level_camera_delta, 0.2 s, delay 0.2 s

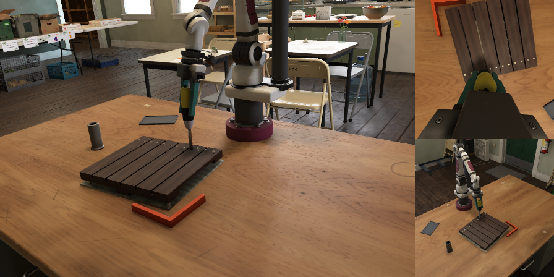R -84 336 1029, -18 97 -16, -67 0 75, 33. Camera 506, -3 38 92, 100 7 0

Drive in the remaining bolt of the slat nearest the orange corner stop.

R501488500500500500467
